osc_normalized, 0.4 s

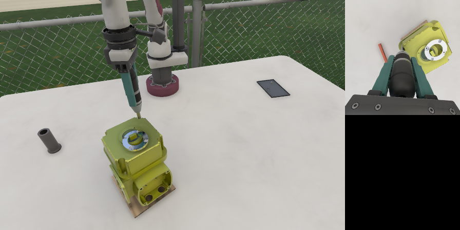R 434 -141 268, 1 2 -100, 95 -30 0, 35. Camera 866 -125 561, -74 15 -65, 22 97 -4

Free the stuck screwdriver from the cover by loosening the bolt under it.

[0.000, 0.000, 0.000, 0.000, 0.000, 0.000, 0.99]
